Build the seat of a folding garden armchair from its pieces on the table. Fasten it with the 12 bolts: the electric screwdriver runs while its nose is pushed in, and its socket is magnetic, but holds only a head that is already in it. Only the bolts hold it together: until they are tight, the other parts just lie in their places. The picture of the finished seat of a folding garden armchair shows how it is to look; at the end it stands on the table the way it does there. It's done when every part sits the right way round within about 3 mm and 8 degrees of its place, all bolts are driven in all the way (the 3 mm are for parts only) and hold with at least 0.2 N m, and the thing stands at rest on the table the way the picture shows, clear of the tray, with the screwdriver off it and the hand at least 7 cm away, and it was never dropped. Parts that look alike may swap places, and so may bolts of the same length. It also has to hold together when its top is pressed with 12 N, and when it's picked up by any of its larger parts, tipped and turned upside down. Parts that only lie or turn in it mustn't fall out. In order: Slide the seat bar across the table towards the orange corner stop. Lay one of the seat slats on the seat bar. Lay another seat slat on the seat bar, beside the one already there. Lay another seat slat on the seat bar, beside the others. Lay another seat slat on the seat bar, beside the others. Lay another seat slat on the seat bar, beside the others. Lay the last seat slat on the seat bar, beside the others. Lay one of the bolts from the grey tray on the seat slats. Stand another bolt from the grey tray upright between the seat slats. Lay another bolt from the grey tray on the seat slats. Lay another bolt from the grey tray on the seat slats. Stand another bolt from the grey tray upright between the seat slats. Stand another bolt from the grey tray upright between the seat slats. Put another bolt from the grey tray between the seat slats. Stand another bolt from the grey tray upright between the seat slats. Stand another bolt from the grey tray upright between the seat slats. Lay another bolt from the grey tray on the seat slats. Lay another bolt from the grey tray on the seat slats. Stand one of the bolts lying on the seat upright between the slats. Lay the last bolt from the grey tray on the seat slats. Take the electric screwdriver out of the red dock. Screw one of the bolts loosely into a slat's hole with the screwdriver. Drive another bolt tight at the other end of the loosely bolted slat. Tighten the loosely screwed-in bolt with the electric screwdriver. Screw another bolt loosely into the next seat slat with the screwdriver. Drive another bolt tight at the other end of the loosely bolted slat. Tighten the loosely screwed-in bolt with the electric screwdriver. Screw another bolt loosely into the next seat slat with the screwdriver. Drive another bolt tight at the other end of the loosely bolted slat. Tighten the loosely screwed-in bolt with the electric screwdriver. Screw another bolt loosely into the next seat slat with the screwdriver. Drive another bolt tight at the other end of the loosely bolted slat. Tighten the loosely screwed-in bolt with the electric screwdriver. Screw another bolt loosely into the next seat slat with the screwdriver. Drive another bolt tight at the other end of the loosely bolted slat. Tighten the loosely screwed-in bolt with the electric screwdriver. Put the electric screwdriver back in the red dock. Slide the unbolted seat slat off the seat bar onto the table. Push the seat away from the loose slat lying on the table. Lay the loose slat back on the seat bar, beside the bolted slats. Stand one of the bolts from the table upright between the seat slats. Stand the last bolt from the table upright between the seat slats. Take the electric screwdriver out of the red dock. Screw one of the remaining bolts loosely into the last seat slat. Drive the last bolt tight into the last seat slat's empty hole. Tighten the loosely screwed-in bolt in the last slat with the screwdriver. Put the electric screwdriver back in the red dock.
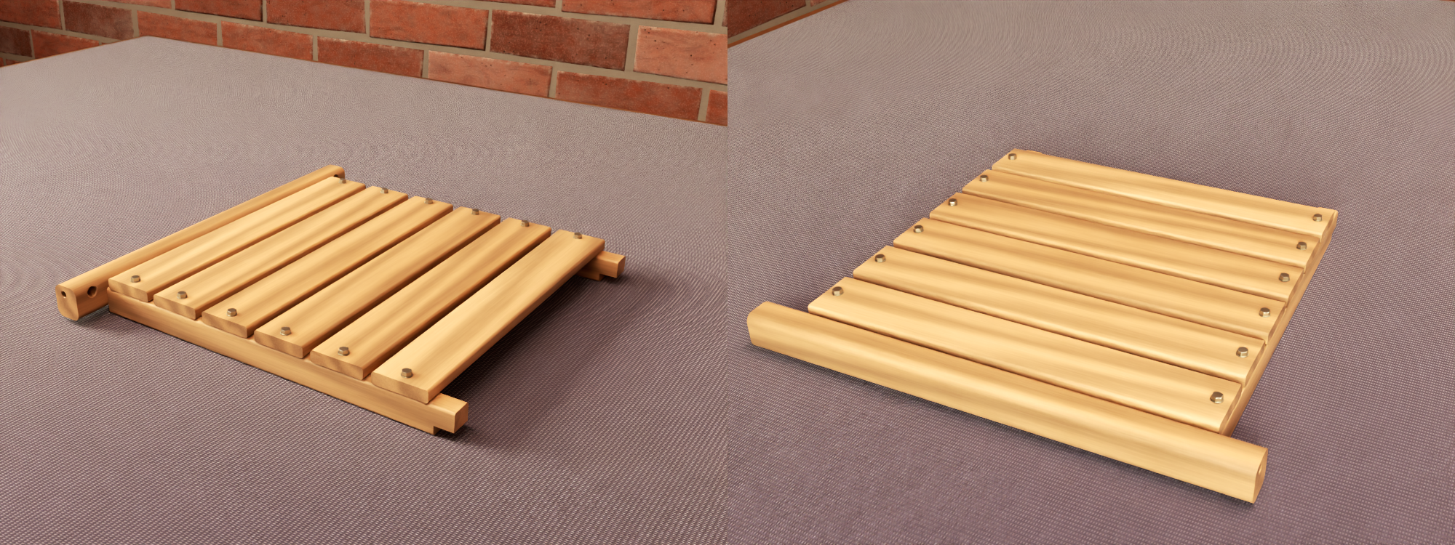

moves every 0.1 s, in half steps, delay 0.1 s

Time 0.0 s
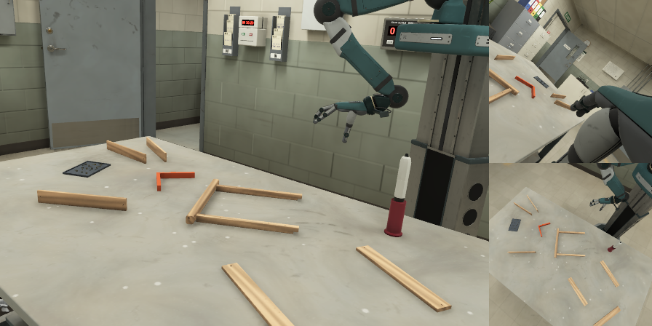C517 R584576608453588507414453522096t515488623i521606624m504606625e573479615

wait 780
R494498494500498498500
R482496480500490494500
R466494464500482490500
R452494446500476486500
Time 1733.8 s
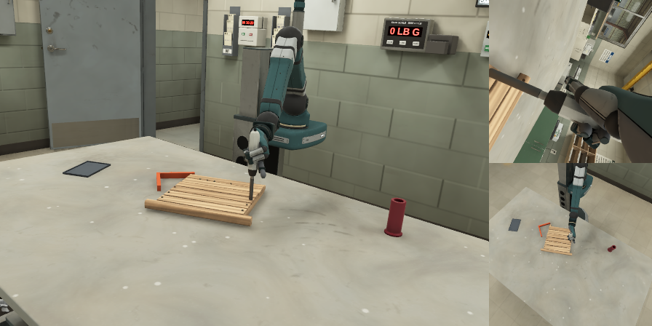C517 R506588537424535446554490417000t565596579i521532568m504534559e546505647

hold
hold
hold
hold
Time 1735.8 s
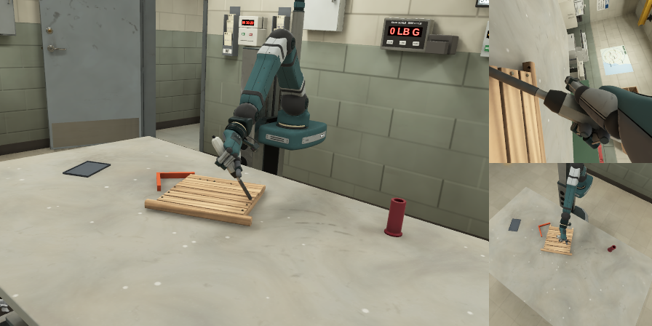C517 R489597541444578472516477404000t565596579i521532568m504534559e539507648

R502456500494488526500
R490460504492488530500
R472468510494494530500
R446474522496500526500
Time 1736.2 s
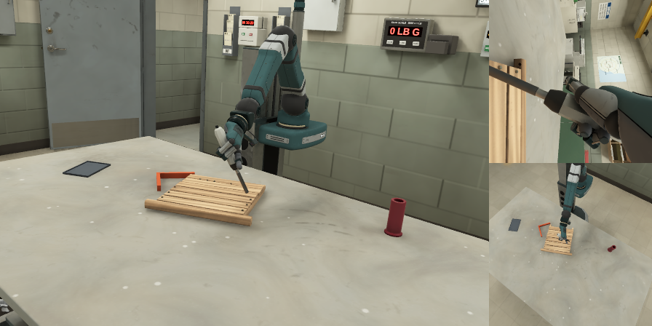C517 R488589541435568466526477406000t565596579i521532568m504534559e540505650

R428480532500504522500
R420482536500508520500
R418482536500508520500
R418482538502508520500
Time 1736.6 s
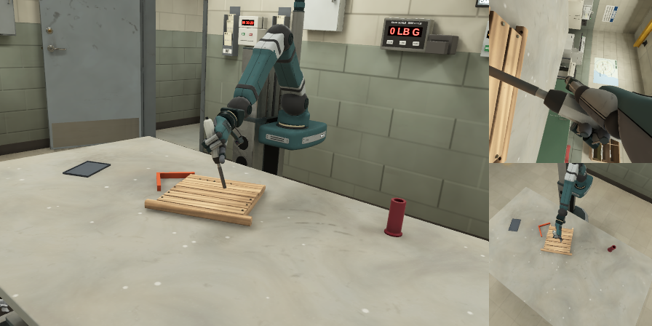C517 R475584546424555466528480406000t565596579i521532568m504534559e537504652

R416480540502508522500
R414480540502510522500
R416484536502510520500
R430494530502508516500
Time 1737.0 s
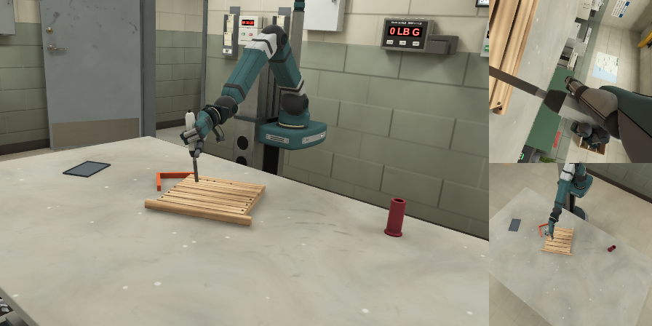C517 R457580554414542471525485404000t565596579i521532568m504534559e531505655

R448504522502506512500
R472508512
R488508504
R498508502
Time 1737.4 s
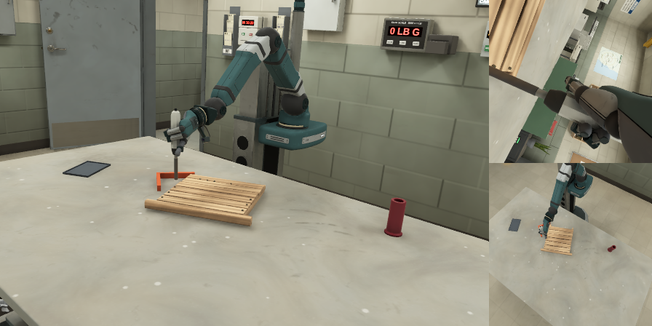C517 R446580558410535475522488403000t565596579i521532568m504534559e527507655

R500506502
R500506500
R502504500
R502502500
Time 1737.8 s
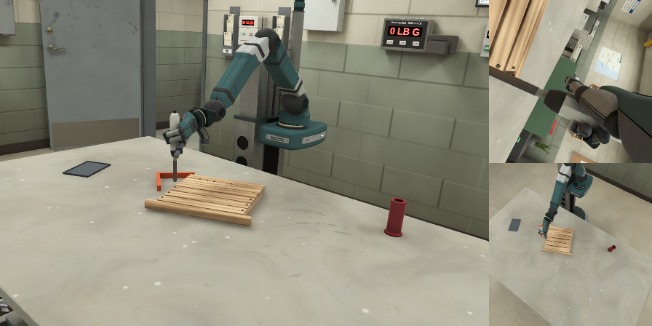C517 R445582558409535475522488403000t565596579i521532568m504534559e526508654

R502500500500500500500
hold
R500498500
hold
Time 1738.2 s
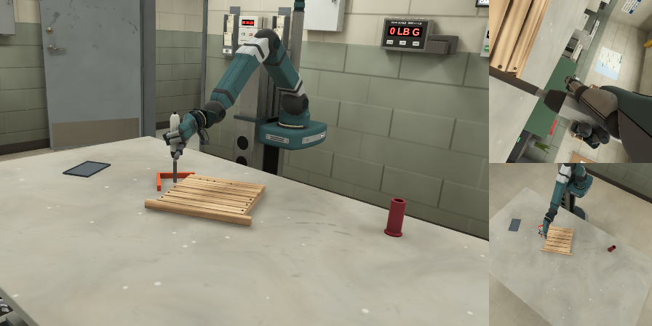C517 R446582558409534475522488403000t565596579i521532568m504534559e526508654

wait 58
R502502500
hold
R502504500
R502504500
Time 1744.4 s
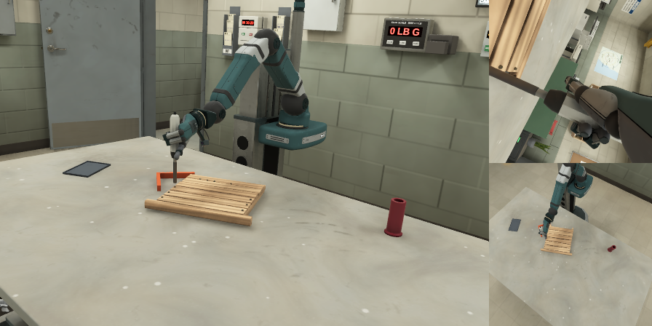C517 R446583558409534475522488403000t565596579i521532568m504534559e526508654

R502504500
R502504500
R500504500
hold
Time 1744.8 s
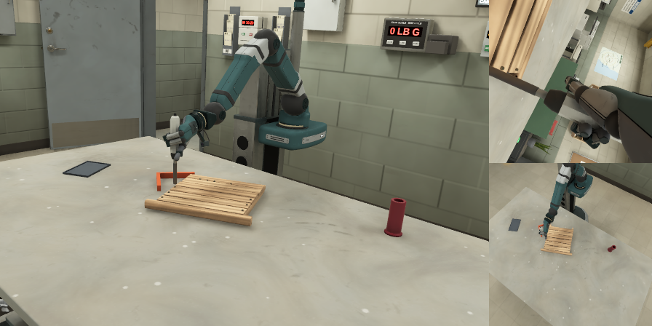C517 R446584558409534475522488403000t565596579i521532568m504534559e526509653

R500500500
R502500500
R502502500
hold
R500502500
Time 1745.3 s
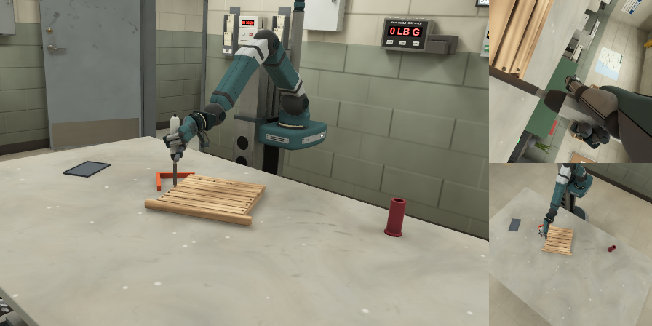C517 R446585558409534475522488403000t565596579i521532568m504534559e526509653

hold
hold
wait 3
R500502500
R500504500
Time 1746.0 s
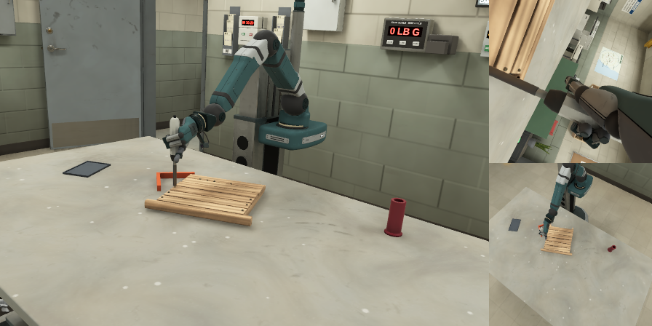C517 R446585558409534475522488403000t565596579i521532568m504534559e525510653

hold
hold
hold
hold
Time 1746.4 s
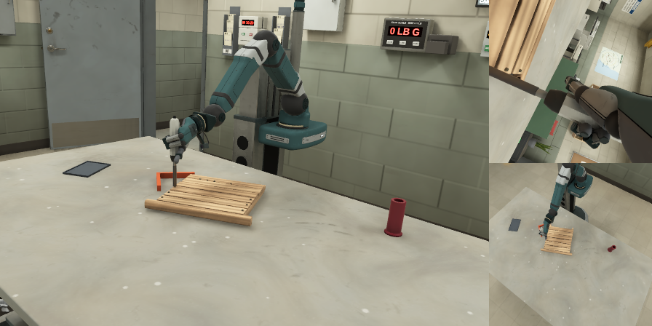C517 R445585558409534475522488403000t565596579i521532568m504534559e525510653

hold
hold
hold
hold
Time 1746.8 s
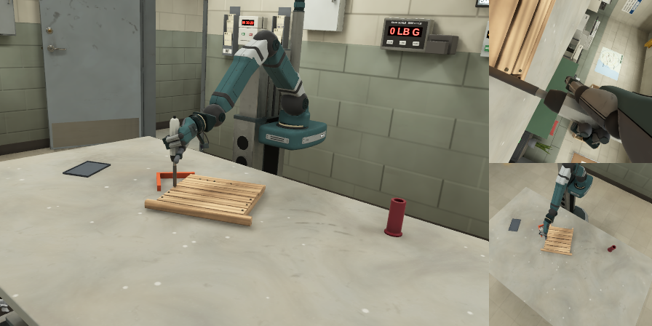C517 R445585558409534475522488403000t565596579i521532568m504534559e525510653

hold
hold
hold
hold
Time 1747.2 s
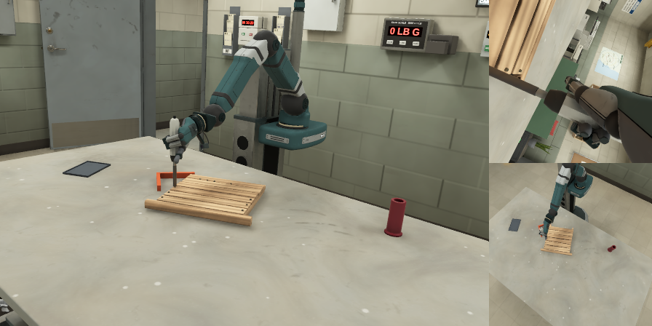C517 R445585558409534475522488403000t565596579i521532568m504534559e525510653

hold
hold
hold
hold
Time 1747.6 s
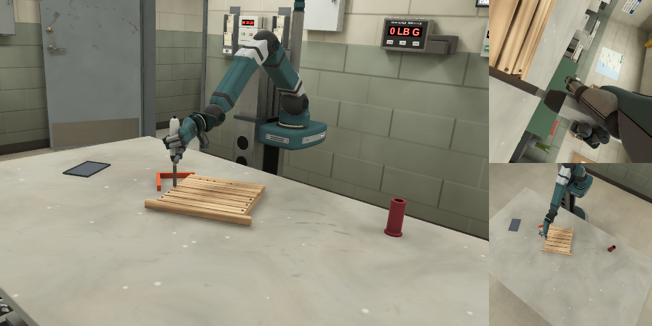C517 R445585558409534475522488403000t565596579i521532568m504534559e525510653

hold
hold
hold
hold
